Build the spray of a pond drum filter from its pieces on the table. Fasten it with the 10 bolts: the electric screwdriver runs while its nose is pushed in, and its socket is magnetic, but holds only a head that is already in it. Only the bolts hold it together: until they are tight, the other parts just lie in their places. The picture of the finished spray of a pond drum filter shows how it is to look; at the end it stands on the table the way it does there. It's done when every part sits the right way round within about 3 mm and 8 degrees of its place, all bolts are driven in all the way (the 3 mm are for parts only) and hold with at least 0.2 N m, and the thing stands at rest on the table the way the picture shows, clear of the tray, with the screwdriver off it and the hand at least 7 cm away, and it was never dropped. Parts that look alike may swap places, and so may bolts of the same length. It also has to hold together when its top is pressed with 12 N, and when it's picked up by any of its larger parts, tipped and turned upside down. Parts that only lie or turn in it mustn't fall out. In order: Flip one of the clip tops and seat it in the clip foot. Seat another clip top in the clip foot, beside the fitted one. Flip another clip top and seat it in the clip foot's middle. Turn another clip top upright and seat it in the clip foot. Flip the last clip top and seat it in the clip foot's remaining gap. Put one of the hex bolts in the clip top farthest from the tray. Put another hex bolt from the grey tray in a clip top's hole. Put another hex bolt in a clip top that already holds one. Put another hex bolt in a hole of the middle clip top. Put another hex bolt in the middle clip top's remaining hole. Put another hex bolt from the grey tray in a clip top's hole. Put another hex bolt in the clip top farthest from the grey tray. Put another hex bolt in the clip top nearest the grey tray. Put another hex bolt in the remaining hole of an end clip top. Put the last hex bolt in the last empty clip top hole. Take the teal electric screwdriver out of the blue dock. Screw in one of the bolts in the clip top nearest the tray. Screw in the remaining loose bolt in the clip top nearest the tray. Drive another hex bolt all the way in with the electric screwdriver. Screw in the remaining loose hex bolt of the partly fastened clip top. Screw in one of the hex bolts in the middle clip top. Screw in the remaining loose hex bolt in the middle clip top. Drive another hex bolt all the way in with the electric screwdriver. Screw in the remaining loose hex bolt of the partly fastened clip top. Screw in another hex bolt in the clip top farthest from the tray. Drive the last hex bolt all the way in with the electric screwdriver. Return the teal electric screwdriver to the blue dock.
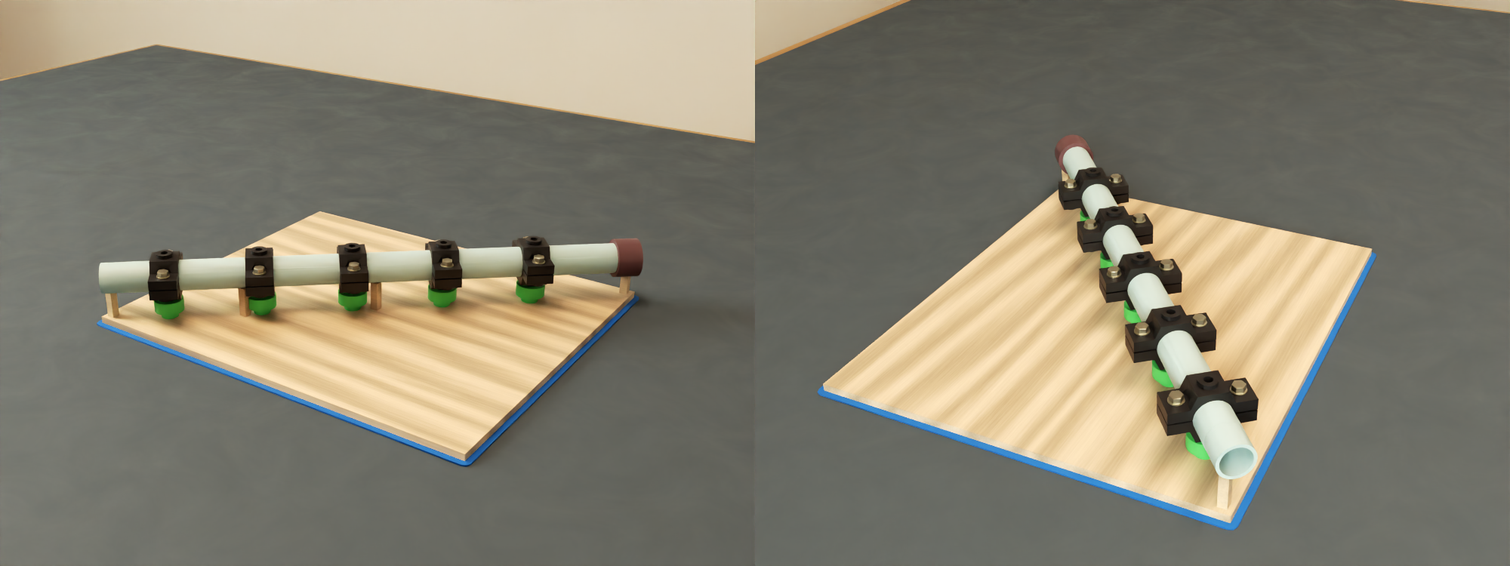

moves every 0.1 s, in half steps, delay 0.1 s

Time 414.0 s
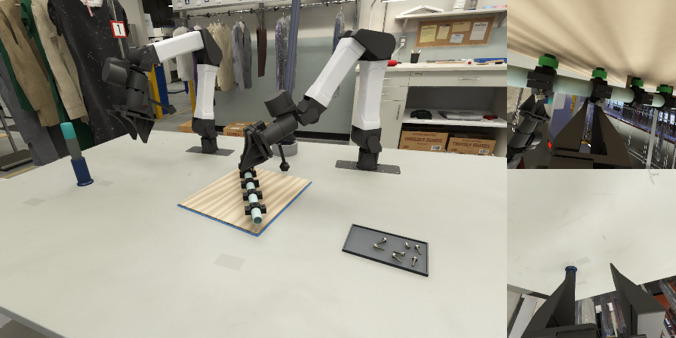C524 R403566464471589465577500436061 L488584431416545470535503406012

L496472497499500503500
L497468493498500501500
L500470480497498499500
L504476461494498492500
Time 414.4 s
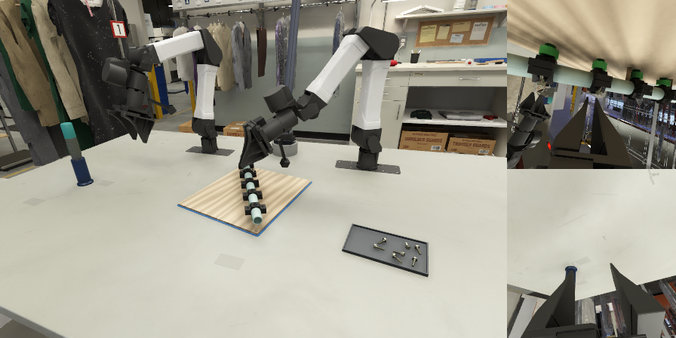C524 R403566464471589465577500436061 L488580430417546469535502406012

L510488438492496484500
L521492413492492477500
L529494398492492473500
L542496392493492470500
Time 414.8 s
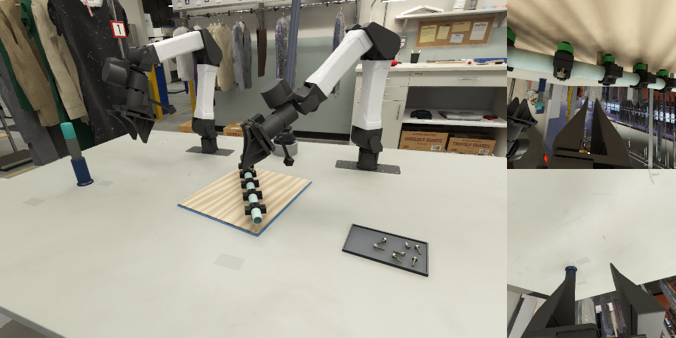C524 R403566464471589465577500436061 L490578419422552465538494408012

L550496390494492469500
L559494395497494470500
L566490401500494471504
L576492407502496472500
